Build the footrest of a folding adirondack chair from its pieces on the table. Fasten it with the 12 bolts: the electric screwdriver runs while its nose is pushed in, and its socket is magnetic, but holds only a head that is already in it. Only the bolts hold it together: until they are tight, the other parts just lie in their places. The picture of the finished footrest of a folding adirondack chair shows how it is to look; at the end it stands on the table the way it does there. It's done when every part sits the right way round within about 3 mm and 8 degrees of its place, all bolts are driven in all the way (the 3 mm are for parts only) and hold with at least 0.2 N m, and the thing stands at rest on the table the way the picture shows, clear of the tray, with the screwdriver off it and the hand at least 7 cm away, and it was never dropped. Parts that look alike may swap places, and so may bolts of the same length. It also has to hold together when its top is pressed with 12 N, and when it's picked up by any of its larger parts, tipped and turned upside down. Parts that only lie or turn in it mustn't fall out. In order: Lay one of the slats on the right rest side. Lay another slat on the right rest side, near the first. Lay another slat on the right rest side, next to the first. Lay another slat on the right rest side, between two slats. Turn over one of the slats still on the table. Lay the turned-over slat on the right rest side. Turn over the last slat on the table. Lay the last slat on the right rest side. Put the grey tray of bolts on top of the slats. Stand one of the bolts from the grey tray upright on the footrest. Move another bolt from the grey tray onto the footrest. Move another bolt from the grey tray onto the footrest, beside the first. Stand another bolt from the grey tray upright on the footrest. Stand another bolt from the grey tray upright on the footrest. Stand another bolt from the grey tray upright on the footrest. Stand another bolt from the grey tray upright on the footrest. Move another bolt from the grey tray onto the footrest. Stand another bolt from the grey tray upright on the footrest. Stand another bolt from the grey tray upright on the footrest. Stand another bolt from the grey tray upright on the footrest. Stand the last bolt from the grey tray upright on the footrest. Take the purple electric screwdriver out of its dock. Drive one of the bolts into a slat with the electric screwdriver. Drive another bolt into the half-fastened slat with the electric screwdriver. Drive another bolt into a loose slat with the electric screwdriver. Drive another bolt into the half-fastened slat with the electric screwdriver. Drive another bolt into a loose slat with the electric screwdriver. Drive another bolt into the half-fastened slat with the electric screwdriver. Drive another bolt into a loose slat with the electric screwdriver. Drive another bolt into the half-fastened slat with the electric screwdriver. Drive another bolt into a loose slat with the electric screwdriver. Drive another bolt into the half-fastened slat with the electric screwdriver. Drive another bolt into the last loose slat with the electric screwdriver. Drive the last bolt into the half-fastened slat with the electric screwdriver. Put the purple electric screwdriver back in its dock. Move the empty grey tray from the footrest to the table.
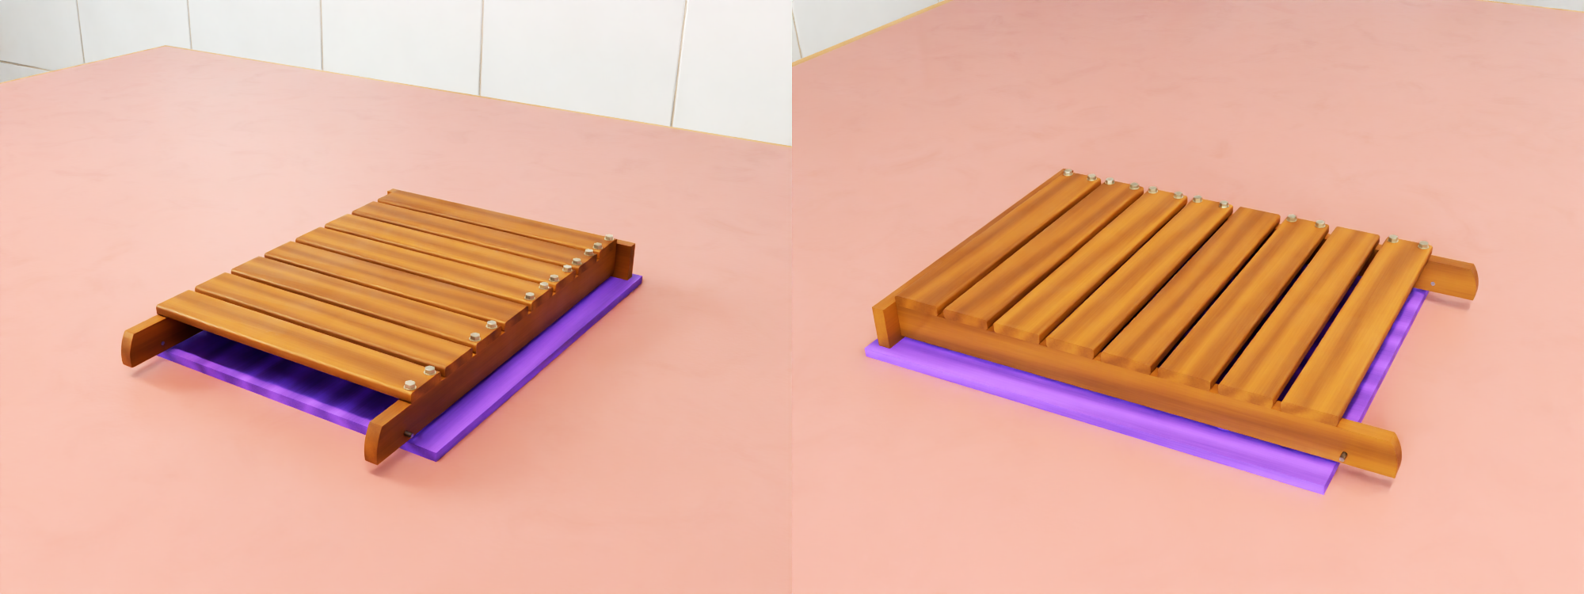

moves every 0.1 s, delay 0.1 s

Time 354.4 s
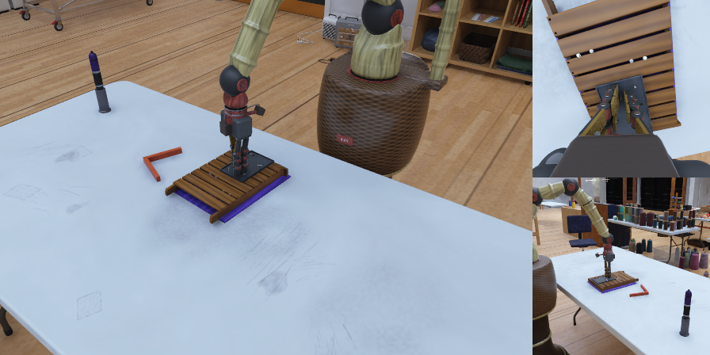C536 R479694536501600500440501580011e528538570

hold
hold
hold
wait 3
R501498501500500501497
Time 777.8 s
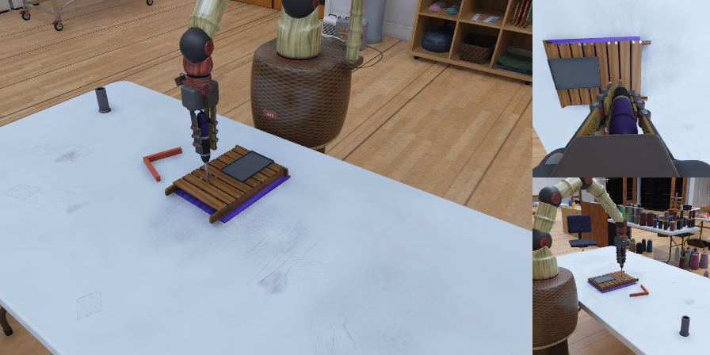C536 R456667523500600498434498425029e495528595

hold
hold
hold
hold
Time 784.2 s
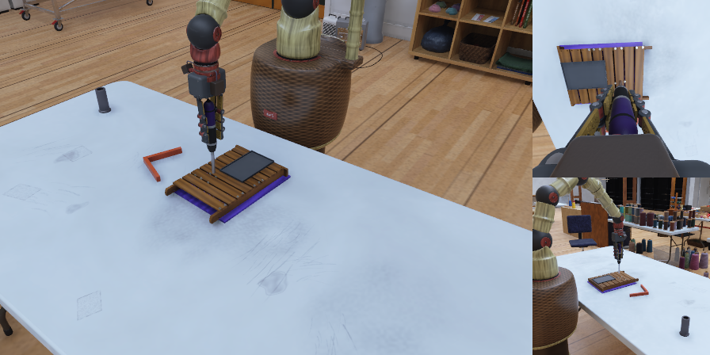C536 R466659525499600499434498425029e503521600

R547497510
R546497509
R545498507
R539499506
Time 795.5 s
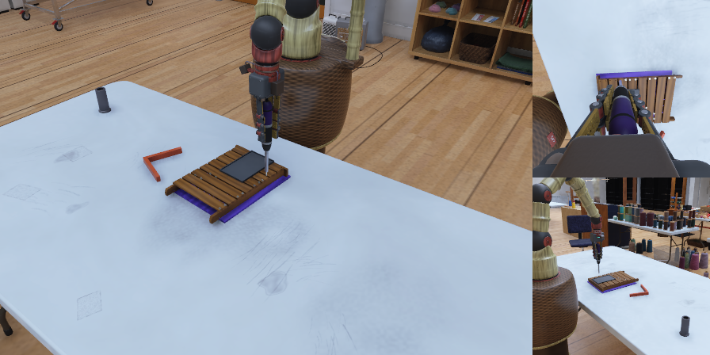C536 R500662529500600499434499425029e517517603

hold
hold
hold
hold
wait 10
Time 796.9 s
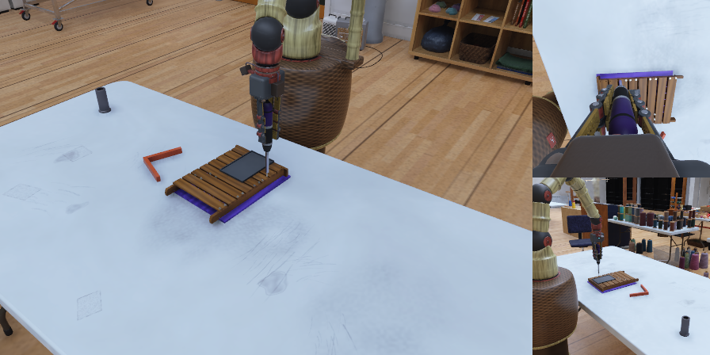C536 R500662529500600499434499425029e517517603

hold
hold
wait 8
R499498502
R499499502
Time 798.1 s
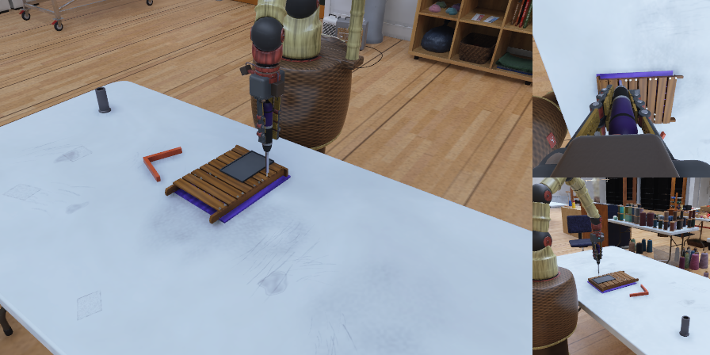C536 R500662529500600499434499425029e517517603

R499500502
R500499502
R500499502
R501499502
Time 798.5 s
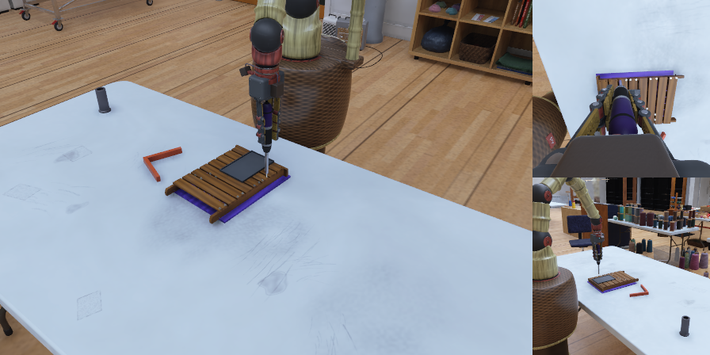C536 R500663530500600499434499425029e517518603

R500500502
hold
R499500501
hold
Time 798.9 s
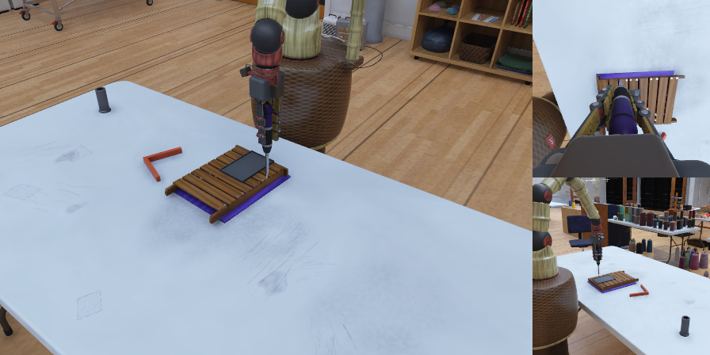C536 R500664530500600499434499425029e517518603

hold
hold
hold
hold
hold
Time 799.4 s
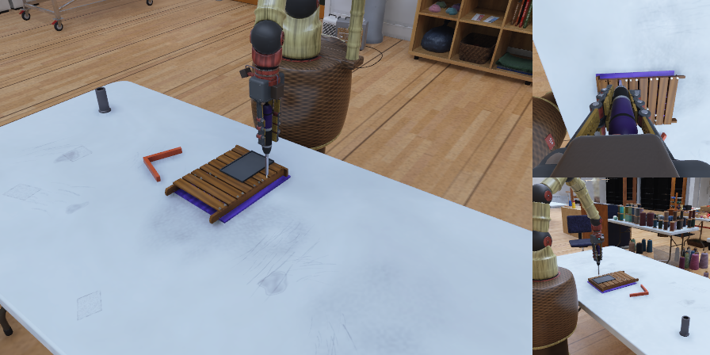C536 R500664530500600499434499425029e517518602

hold
R500499501
R500501501
R500503502
R500504502
R500504502
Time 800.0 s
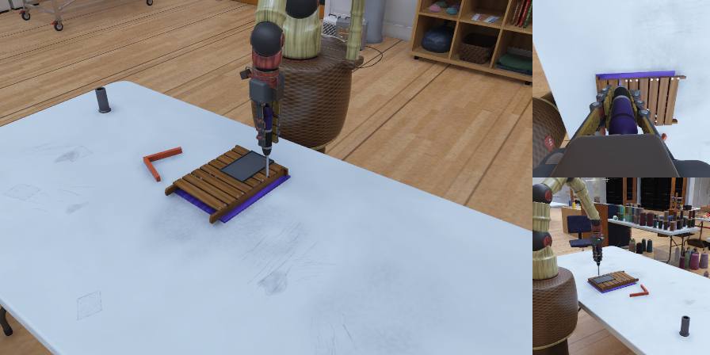C536 R500666530500600499434499425029e517519601

R500505502
hold
hold
hold
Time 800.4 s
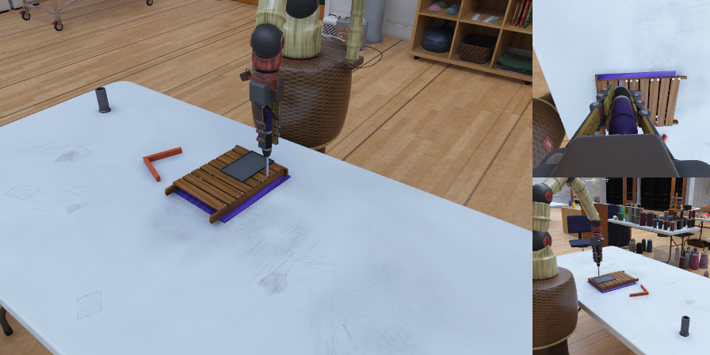C536 R500666530500600499434499425029e516520601

R500503502
hold
R500503502
hold
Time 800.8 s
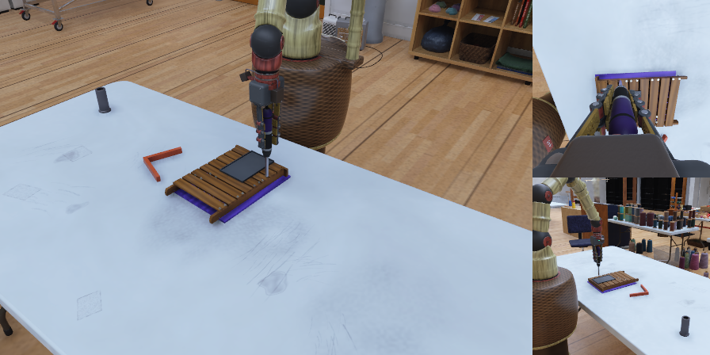C536 R500667530500600499434499425029e516520600

R500503502
hold
hold
hold
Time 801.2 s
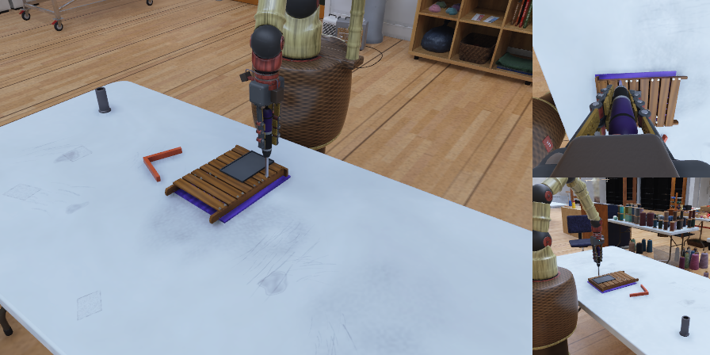C536 R500667529500600499434499425029e516520600

R500503502
hold
hold
hold
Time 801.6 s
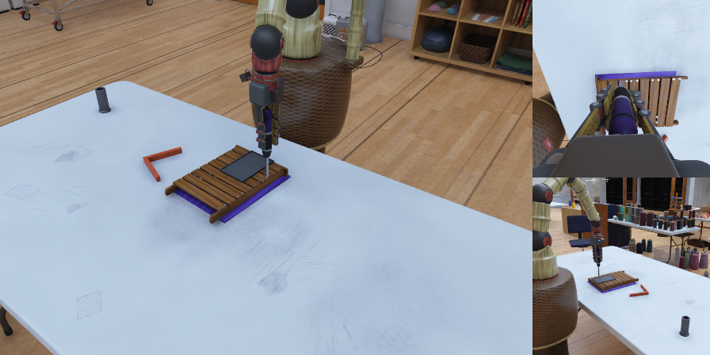C536 R500667529500600499434499425029e516520600

R500503502
hold
hold
R500503502
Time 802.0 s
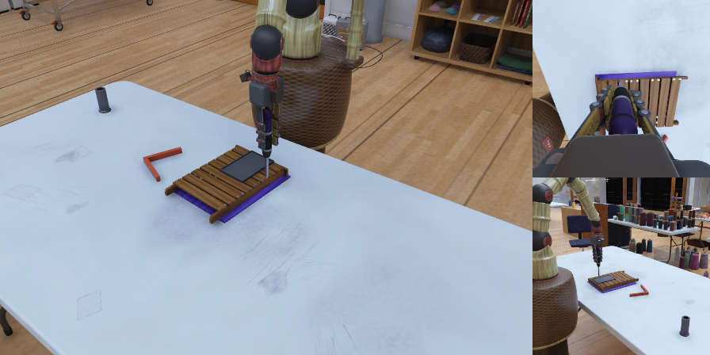C536 R500667529500600499434499425029e516520600

hold
hold
hold
R500503502
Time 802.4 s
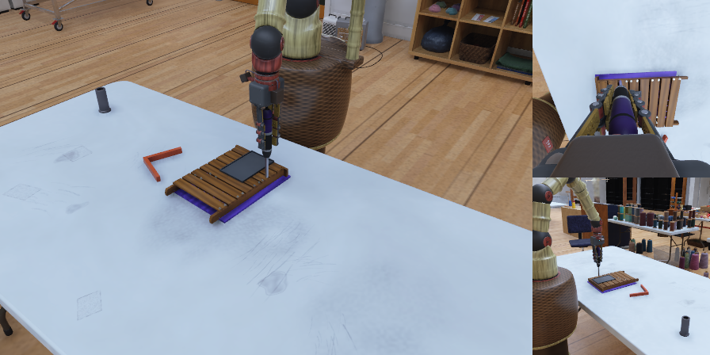C536 R500667529500600499434499425029e516520600

hold
hold
R500503502
hold
